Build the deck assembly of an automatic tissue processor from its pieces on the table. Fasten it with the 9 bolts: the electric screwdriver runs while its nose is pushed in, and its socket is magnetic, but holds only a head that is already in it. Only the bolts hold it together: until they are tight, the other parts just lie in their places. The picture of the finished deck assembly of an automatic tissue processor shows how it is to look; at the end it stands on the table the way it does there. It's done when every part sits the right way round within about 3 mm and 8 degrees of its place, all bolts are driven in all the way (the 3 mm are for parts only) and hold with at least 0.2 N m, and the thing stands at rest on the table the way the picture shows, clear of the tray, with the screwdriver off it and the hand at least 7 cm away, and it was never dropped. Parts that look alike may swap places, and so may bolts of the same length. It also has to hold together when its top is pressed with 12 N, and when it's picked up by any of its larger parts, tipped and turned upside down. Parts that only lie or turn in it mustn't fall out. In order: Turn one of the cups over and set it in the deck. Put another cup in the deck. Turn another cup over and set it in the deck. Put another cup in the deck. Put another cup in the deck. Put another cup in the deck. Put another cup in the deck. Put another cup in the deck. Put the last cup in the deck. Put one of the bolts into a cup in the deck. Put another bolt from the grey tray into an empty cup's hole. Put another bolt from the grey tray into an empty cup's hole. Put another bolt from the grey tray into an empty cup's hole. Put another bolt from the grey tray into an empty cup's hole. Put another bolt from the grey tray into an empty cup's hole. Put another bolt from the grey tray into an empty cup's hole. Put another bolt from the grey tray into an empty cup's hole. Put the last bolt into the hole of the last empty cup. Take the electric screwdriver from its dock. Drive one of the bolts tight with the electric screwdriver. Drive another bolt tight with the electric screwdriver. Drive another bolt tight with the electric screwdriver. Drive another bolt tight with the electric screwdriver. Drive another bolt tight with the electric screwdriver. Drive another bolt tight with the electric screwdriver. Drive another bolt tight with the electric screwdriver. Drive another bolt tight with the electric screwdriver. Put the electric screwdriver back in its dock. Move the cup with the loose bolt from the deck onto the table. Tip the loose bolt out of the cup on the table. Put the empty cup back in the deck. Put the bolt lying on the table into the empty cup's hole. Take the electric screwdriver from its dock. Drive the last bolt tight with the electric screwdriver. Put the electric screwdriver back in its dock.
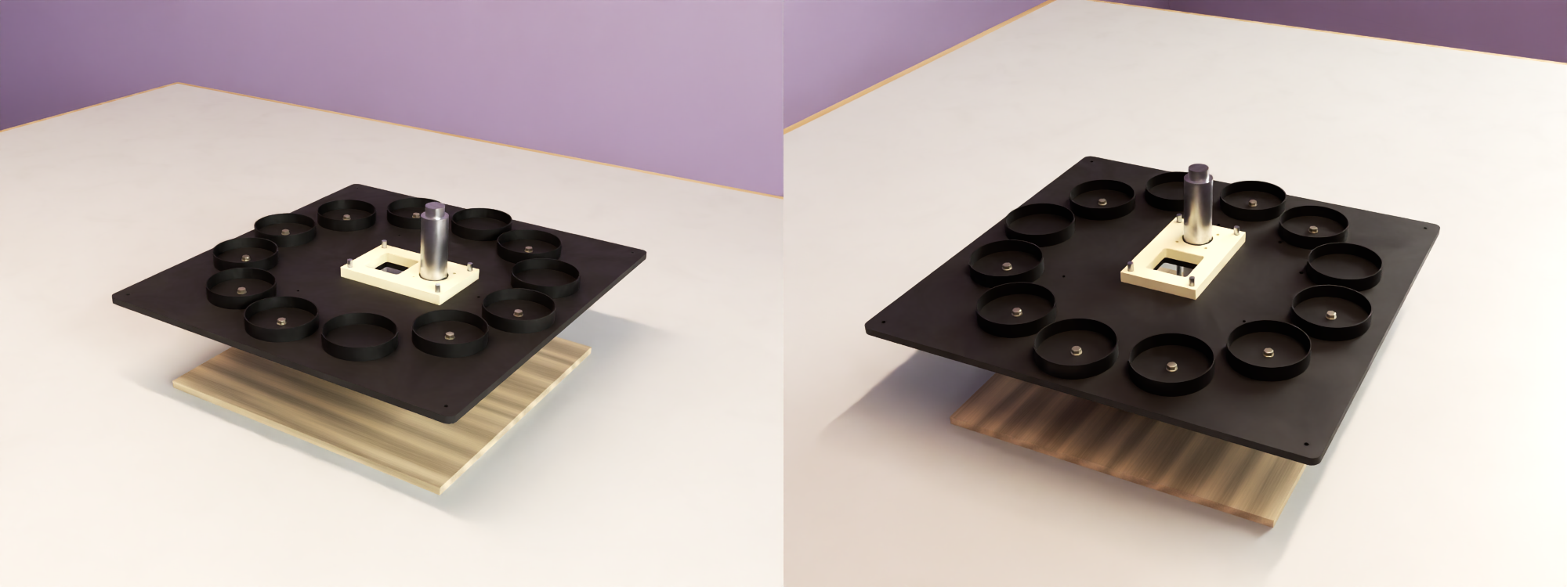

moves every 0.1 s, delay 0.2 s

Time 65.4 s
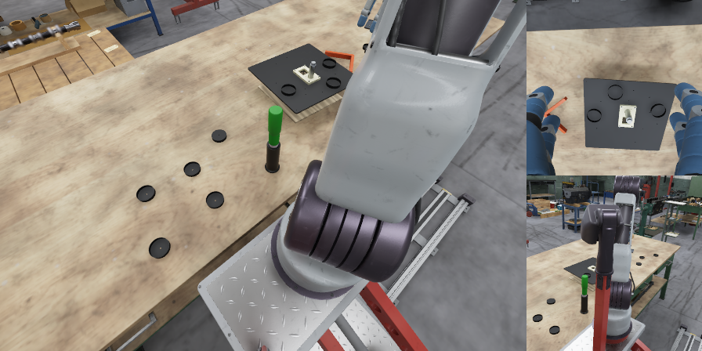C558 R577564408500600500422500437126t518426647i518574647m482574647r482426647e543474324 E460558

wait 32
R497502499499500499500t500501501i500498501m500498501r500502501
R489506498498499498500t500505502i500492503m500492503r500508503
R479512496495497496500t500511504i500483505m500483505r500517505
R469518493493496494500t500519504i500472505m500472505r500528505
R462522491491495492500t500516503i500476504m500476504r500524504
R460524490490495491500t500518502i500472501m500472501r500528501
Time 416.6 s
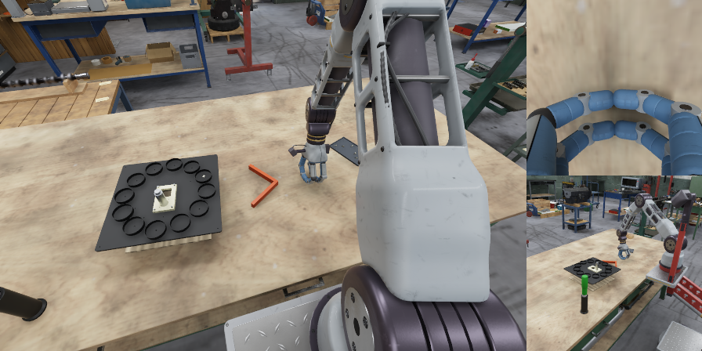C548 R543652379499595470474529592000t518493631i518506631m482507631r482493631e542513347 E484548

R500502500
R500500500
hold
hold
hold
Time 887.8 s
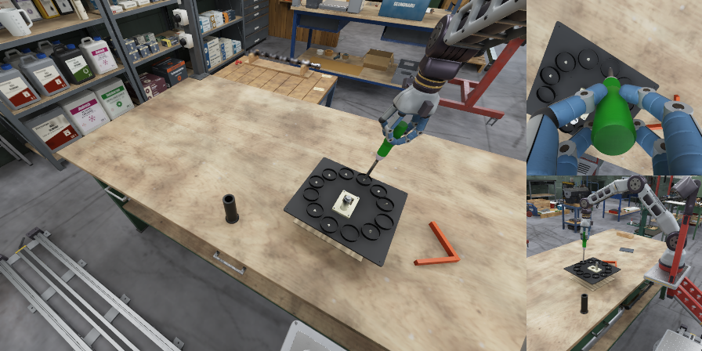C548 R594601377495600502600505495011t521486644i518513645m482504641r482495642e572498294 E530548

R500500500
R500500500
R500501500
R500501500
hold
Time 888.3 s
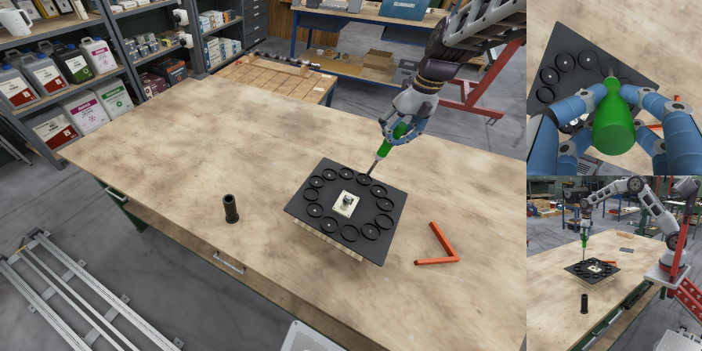C548 R594602377495600502600505495011t521486644i518513645m482504641r482495642e572499294 E530548

R500500500
R500501500
R500501500
hold
hold
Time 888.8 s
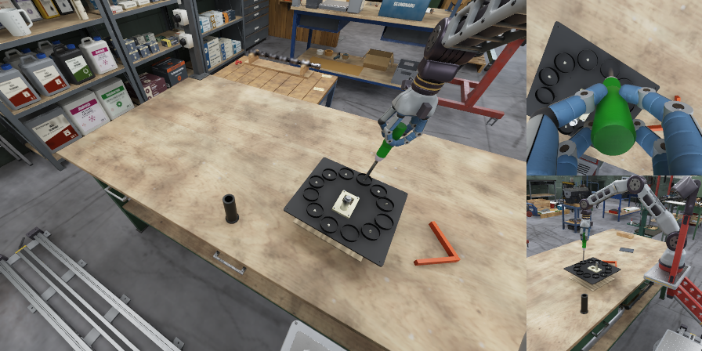C548 R594602377496600502600505495011t521486644i518513645m482504641r482495642e572499294 E530548

hold
hold
hold
R500500500
hold
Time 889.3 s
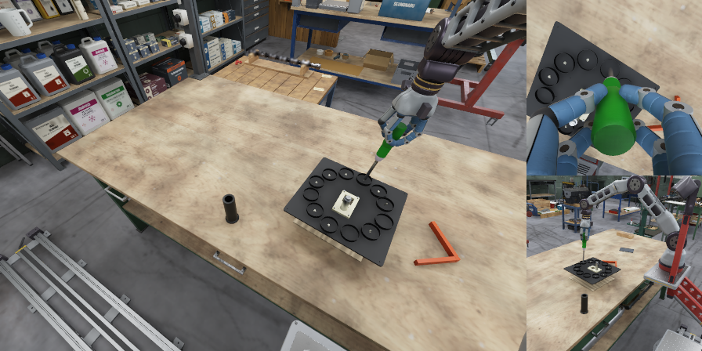C548 R594603377496600502600505495011t521486644i518513645m482504641r482495642e572499294 E530548

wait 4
R500501500
R500503500
R499504500
R499504500
hold
hold
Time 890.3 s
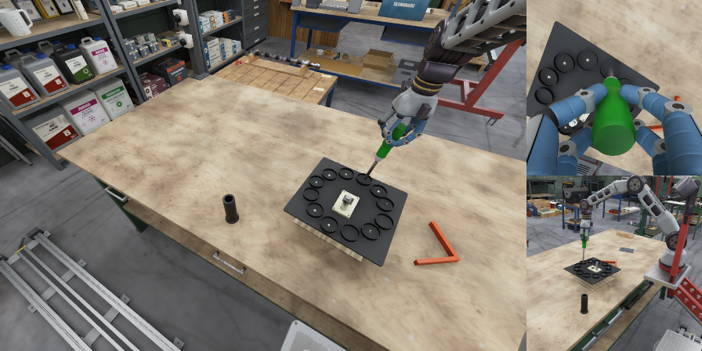C548 R594603377496600502600505495011t521486644i518513645m482504641r482495642e572499295 E530548

hold
hold
R500502500
R500501500
hold
R500501500
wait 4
R499503500
hold
R500504500
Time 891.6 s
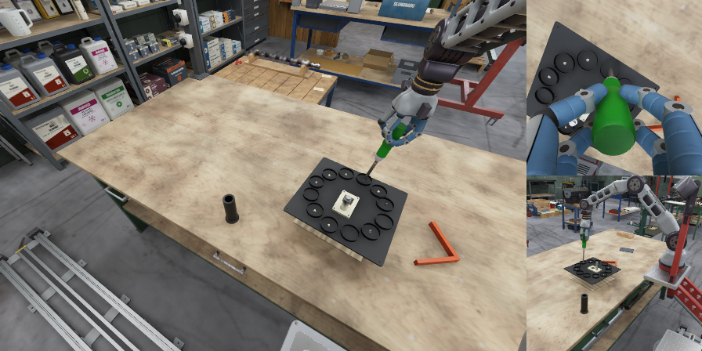C548 R594603377496600502600505495011t521486644i518513645m482504641r482495642e572499295 E530548

R500505500
hold
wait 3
R500502500
R500501500
R500501499
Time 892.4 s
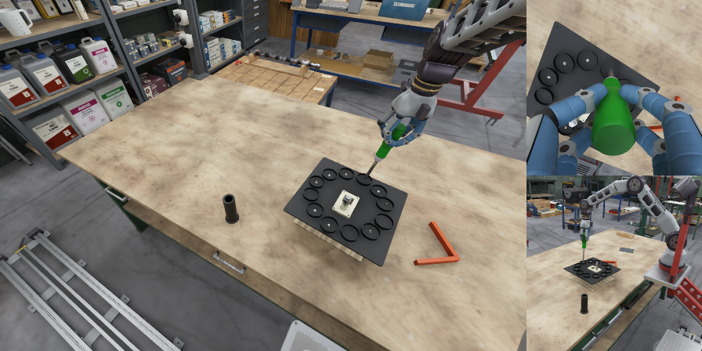C548 R594603377496600502600504495011t521486644i518513645m482504641r482495642e573499295 E530548

hold
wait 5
R499503500
R499504500
R499505500
hold
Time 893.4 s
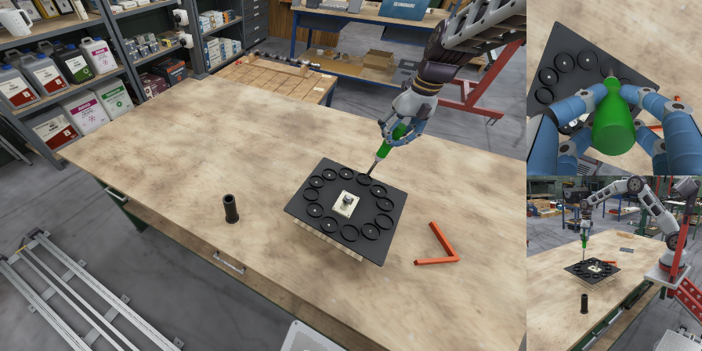C548 R594603377496600502600504495011t521486644i518513645m482504641r482495642e572499294 E530548

R500504500
hold
hold
R499501500
R500500500
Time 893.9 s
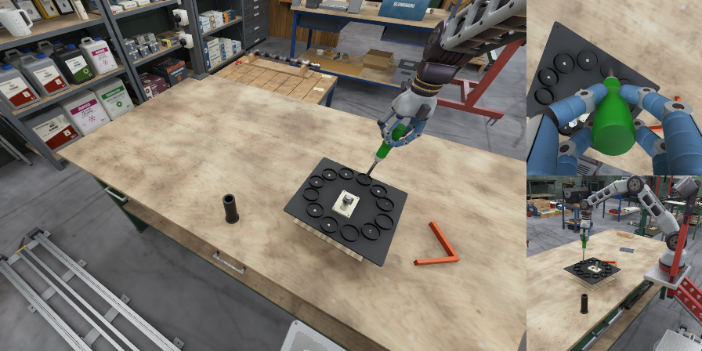C548 R594603377496600502600504495011t521486644i518513645m482504641r482495642e573499295 E530548

hold
R500502500
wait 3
R500501500
R500498500
R499494500
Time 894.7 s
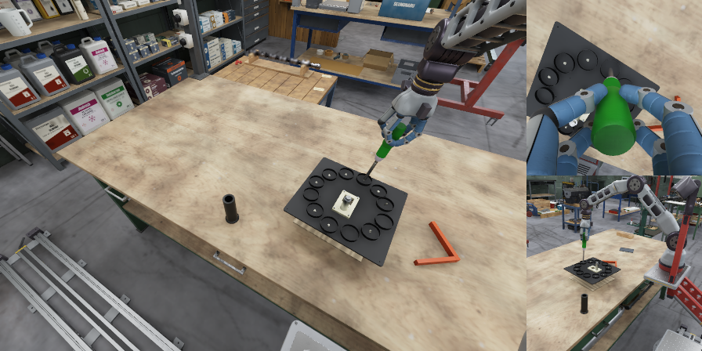C548 R594603377496600502600505495011t521486644i518513645m482504641r482495642e572499295 E530548

R500492500
R500492497
R500495492
R499496489
R500497493
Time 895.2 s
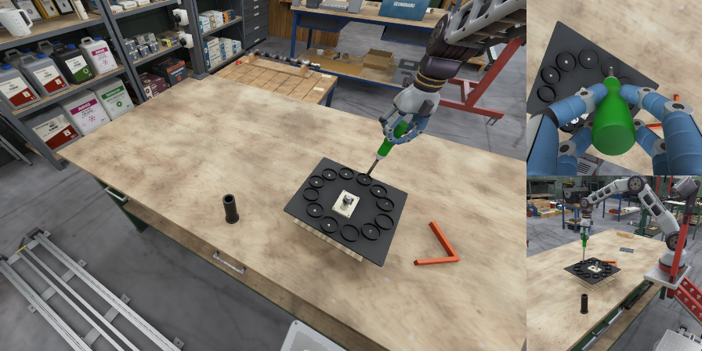C548 R594600376495600502600505495011t521486644i518513645m482504641r482495642e572498293 E530548

hold
R500499500
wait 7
R501499501500500501500
R503499503499500502500
R506500505499500504500
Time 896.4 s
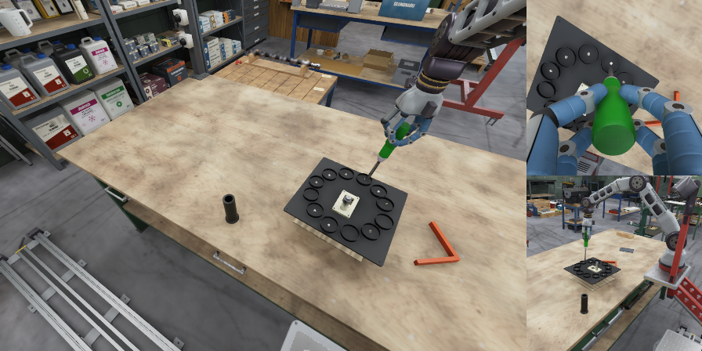C548 R594600373495600502600505495011t521486644i518513645m482504641r482495642e572496291 E530548

R508501506498500505500
R510501507498500505500
R510501509497500505500
R511502509497499506500
R510504509497499506500
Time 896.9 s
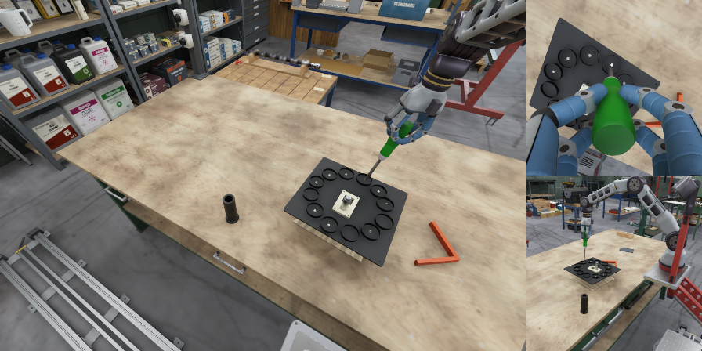C548 R597600376489599499599511495011t521486644i518513645m482504641r482495642e576500295 E530548

R510504508498500505500
R508504507498500505500
R506503505498500504500
R504501503
R502499502500500501500
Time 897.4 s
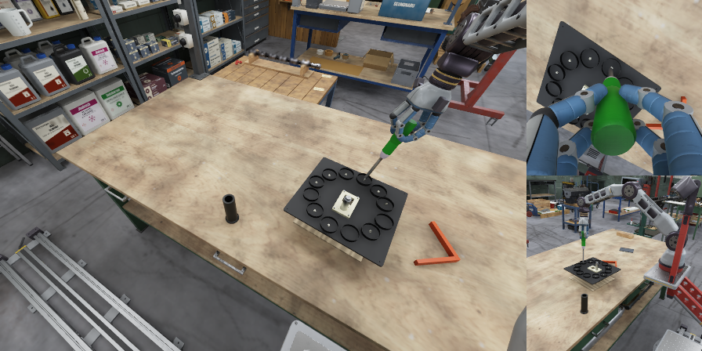C548 R602602380479598494598521495011t521486644i518513645m482504641r482495642e582510301 E530548

hold
R500500500
hold
hold
hold
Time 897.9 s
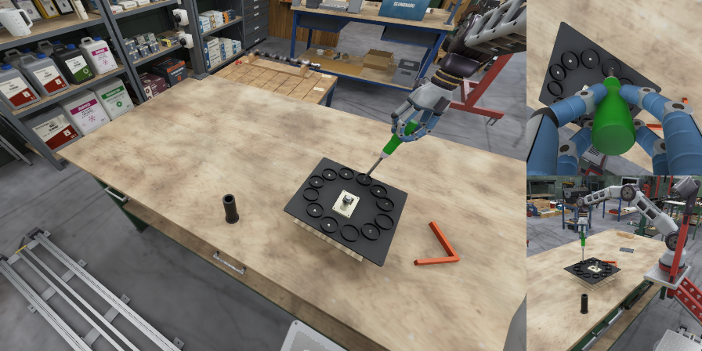C548 R603603381477597493597523495011t521486644i518513645m482504641r482495642e583513303 E530548

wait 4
R500500499
hold
R500500499
R500500500
R500501500
hold
R500500500
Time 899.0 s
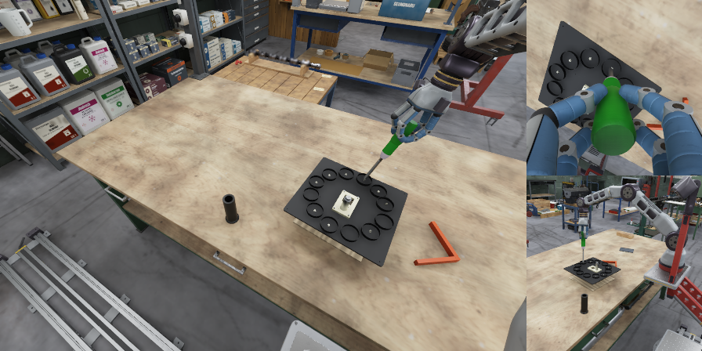C548 R603603381477597493597523495011t521486644i518513645m482504641r482495642e583512302 E530548

R500500500
R500501500
hold
R501500500
hold
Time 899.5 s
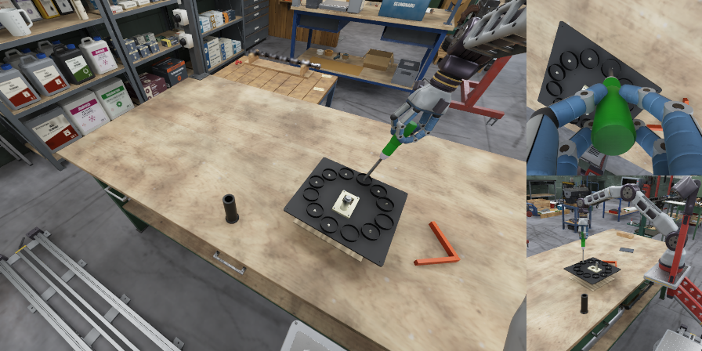C548 R603604381477597493597523495011t521486644i518513645m482504641r482495642e583513303 E530548

R500500500
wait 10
R500501500
R499503500
R499504499
R499504499
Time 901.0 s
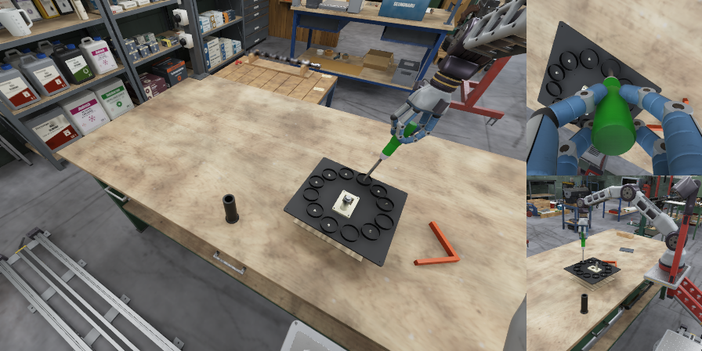C548 R603604381477597493597523495011t521486644i518513645m482504641r482495642e584513303 E530548

R499504500
hold
hold
hold
R499501500
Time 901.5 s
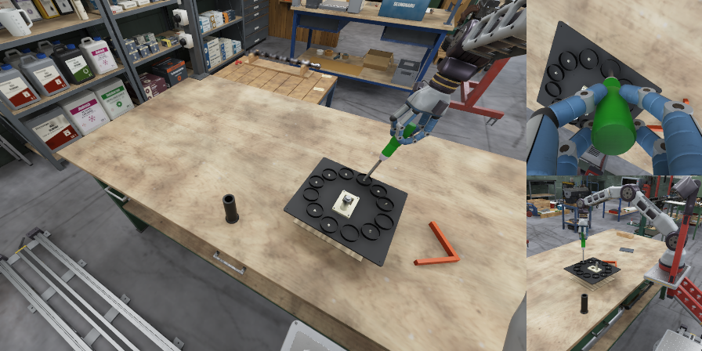C548 R603605381477597493597523495011t521486644i518513645m482504641r482495642e584513303 E530548

R500500500
R500500500
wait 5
R499502500
R499503500
R498504500
R498505500
hold
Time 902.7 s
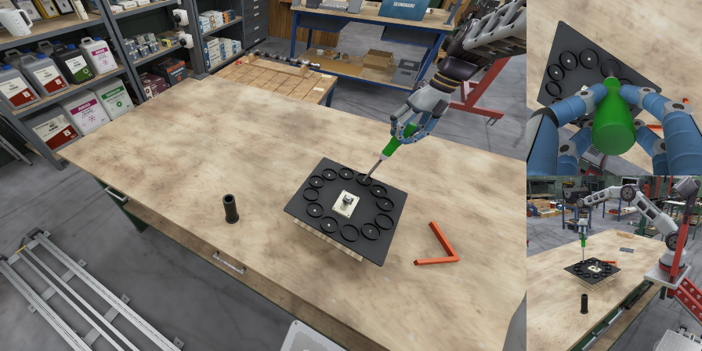C548 R603604381477597493597523495011t521486644i518513645m482504641r482495642e584513303 E530548

hold
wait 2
R500502499
R500500500
hold
hold
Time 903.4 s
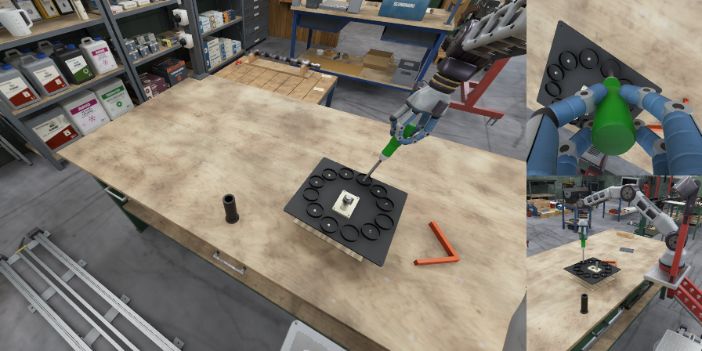C548 R603605381477597493597523495011t521486644i518513645m482504641r482495642e584513303 E530548

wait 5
R499503500
R499504499
R498505499
hold
hold
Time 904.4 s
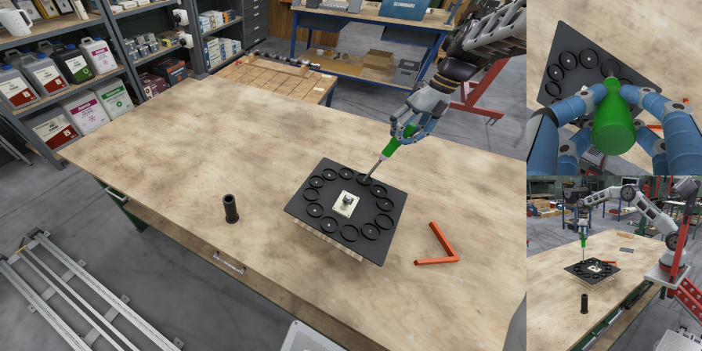C548 R603605381477597493597523495011t521486644i518513645m482504641r482495642e584513303 E530548

hold
R499503500
R500502500
R500500500
hold
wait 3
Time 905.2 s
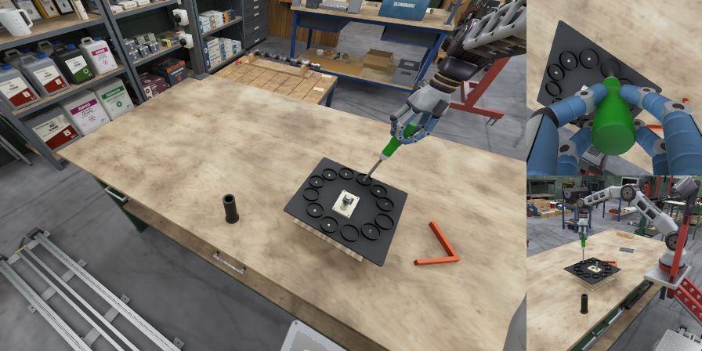C548 R603604381477597493597523495011t521486644i518513645m482504641r482495642e584513303 E530548

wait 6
R500501500
R500498500
R501496500
R502494500
R502493498
R501493494
R501494491
R501496494
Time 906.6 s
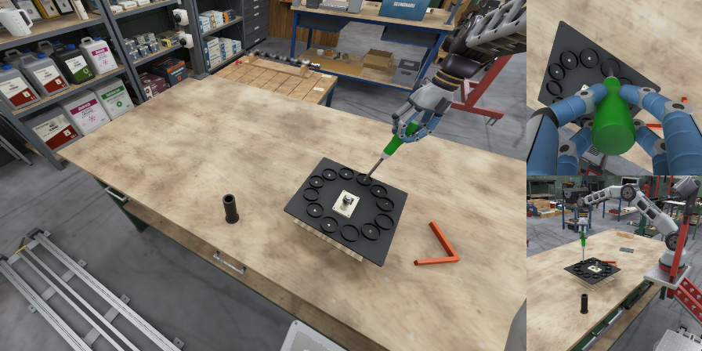C548 R603603380477597493597523495011t521486644i518513645m482504641r482495642e584512302 E530548

hold
hold
hold
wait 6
R499499498501500500500
R498499495504501499500
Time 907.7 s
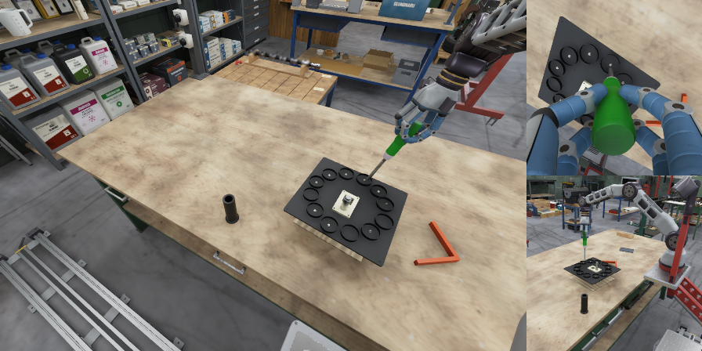C548 R604601378477597493597523495011t521486644i518513645m482504641r482495642e583510300 E530548

R497498492506501499500
R496497490507502498500
R495499489507502498500
R494499488508502498500
R495501488508502497500
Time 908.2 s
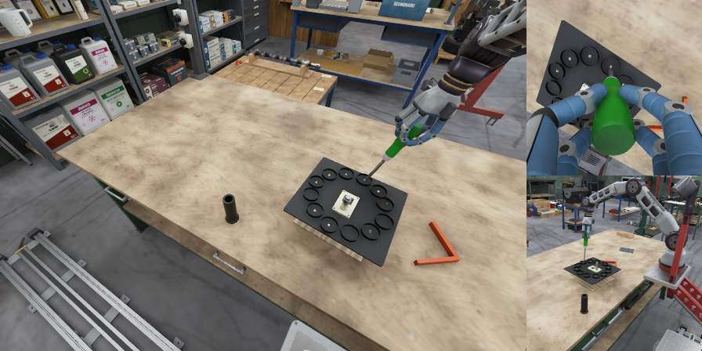C548 R602601375479598502598521495011t521486644i518513645m482504641r482495642e582503295 E530548

R495501487508502497500
R495502489508502498500
R495502490507502498500
R496501492505501498500
hold
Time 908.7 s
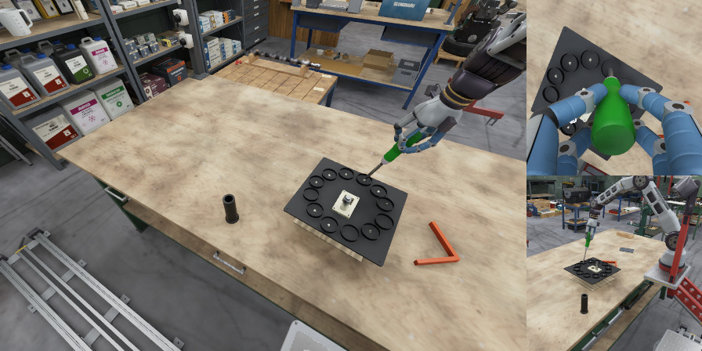C548 R599602369484597517598517494011t521486644i518513645m482504641r482495642e578493286 E530548

R500500498501500500500
hold
hold
hold
hold
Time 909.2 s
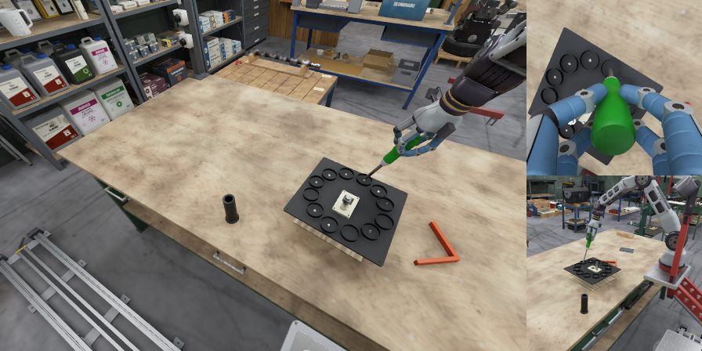C548 R599603368485597521599516494011t521486644i518513645m482504641r482495642e577490283 E530548

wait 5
R500500500
R501501500
hold
R500500500
R500501500
hold
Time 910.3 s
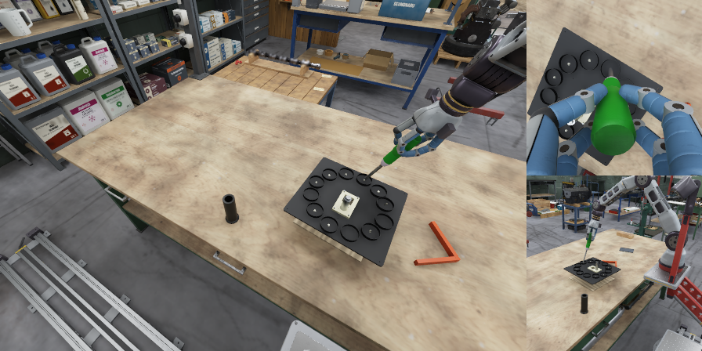C548 R599604368485597520599516494011t521486644i518513645m482504641r482495642e577490283 E530548

R500501500
hold
R500501500
hold
hold
hold
hold
R500500500
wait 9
R499501500
R499502501
R499503501
R499504501
R499504501
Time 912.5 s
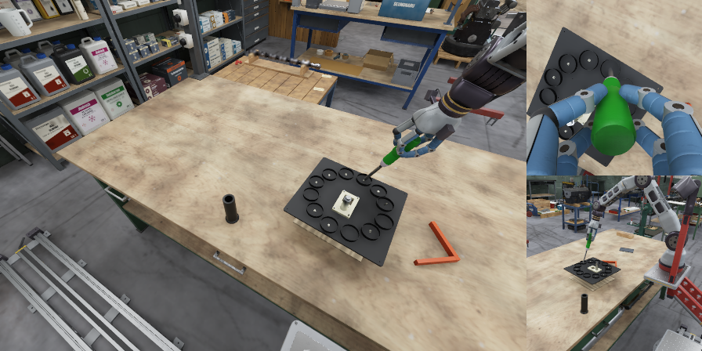C548 R599604368485597521599516494011t521486644i518513645m482504641r482495642e577491283 E530548

hold
hold
hold
R500501500
R500499500
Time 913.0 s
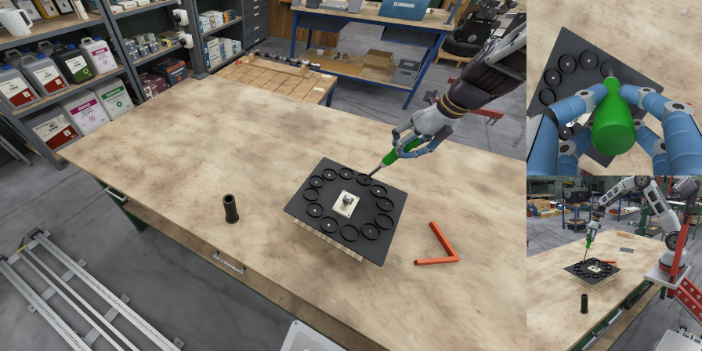C548 R599605368485597520599516494011t521486644i518513645m482504641r482495642e577491284 E530548

R500499500
hold
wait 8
R498499502499500499500
R493497507497500496500
R489497510495500494500
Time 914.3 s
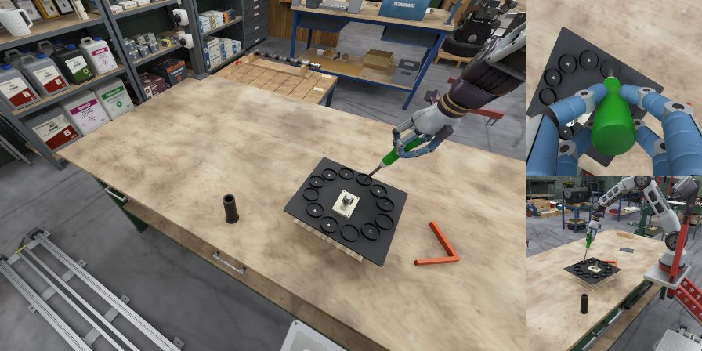C548 R599605368485597520599516494011t521486644i518513645m482504641r482495642e577491283 E530548

R488498511494500493500
R490500511494501494500
R490500511494500494500
R491501510494500495500
R491501509495500495500
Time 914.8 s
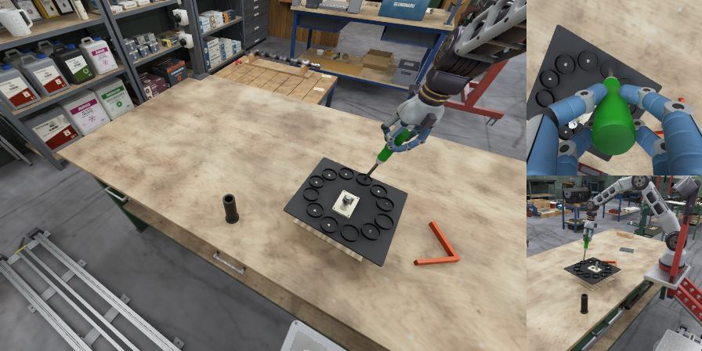C548 R594604373496599511600505492011t521486644i518513645m482504641r482495642e572493288 E530548

R493501507496500496500
R494501506497500497500
R496501504498500498500
R497501503499500499500
R498501501499500499500
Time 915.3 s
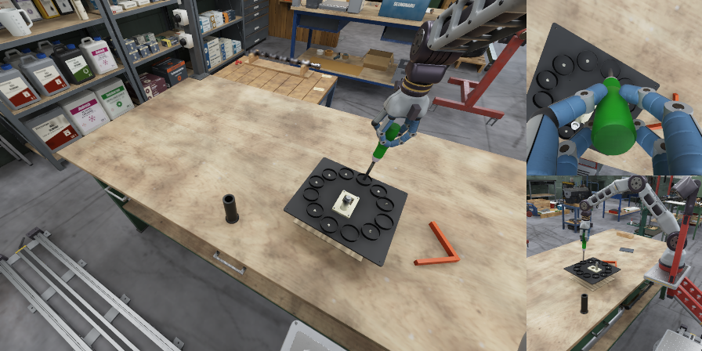C548 R590603377503600503600497492011t521486644i518513645m482504641r482495642e568497293 E530548

hold
hold
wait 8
R500502500
R500503500
R500504500
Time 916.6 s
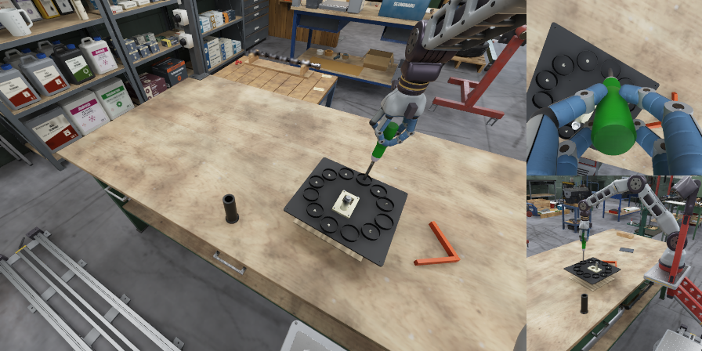C548 R590603377504600501600496493011t521486644i518513645m482504641r482495642e568497294 E530548

hold
R500504500
hold
hold
hold
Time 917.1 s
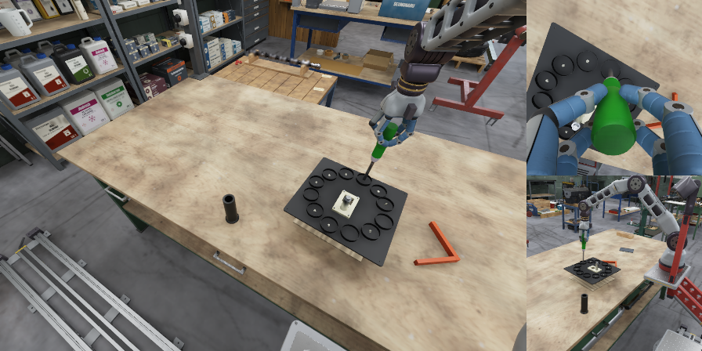C548 R590603377504600501600496493011t521486644i518513645m482504641r482495642e568498295 E530548

R501504500
hold
hold
R500504499
hold
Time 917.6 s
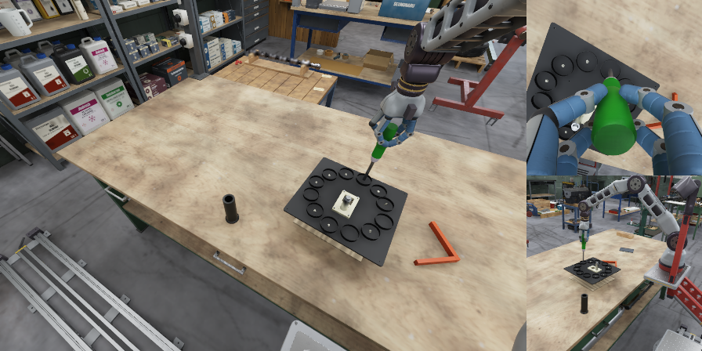C548 R590604377504600501600496493011t521486644i518513645m482504641r482495642e568498295 E530548

hold
hold
R500504500
hold
hold
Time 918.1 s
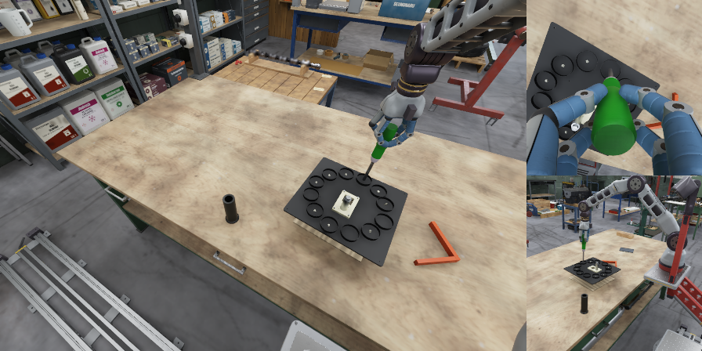C548 R590604377504600501600496493011t521486644i518513645m482504641r482495642e568498295 E530548

hold
R500504500
hold
hold
R500504499
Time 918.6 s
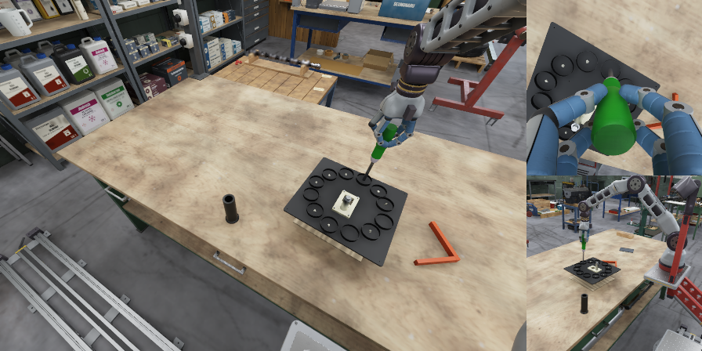C548 R590604377504600501600496493011t521486644i518513645m482504641r482495642e568498295 E530548

hold
hold
R501504500
hold
hold
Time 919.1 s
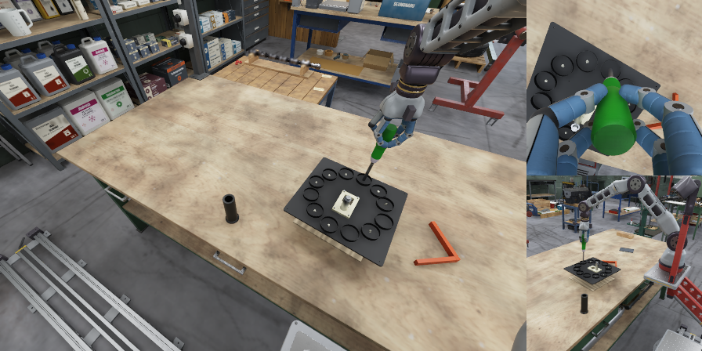C548 R590604377504600501600496493011t521486644i518513645m482504641r482495642e568498295 E530548

hold
R500504499r500530478
hold
hold
R500504500
hold
